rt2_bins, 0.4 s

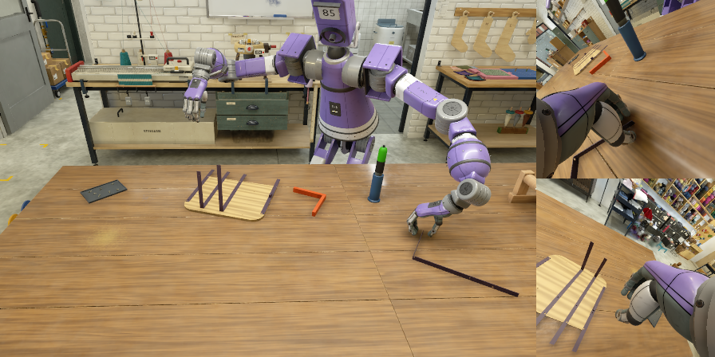R 540 -330 1039, 0 0 -100, 97 25 0, 29, tips 15 25 124, 21 69 126, 4 69 125, -12 70 122. L 383 510 777, 0 1 -100, -5 100 1, 30, tips 15 -24 124, 21 -69 125, 4 -70 125, -13 -70 122. Base. Camera 1501 624 1547, -72 -48 -50, -56 83 2

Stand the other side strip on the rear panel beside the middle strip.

0 128 128 129 128 128 128 178 128 128 128 128 128 128 128 128 128 128 128 128 128 128 128 127 128 127 201 128 123 128 128 132 128 128 132 128 128 132 128 128 128 128
